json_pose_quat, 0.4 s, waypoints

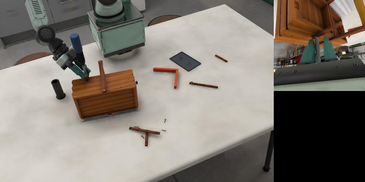R 333 -265 187, 49 48 -73, -70 71 0, 24. Camera 1240 -337 920, -67 22 -70, 39 92 -8
{"arm": {"position": [0.333, -0.265, 0.187], "rotation": [0.340, -0.352, 0.861, 0.137], "gripper": 0.024}}

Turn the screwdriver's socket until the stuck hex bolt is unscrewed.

{"arm": {"position": [0.330, -0.262, 0.187], "rotation": [0.348, -0.290, 0.884, 0.115], "gripper": 0.022}}
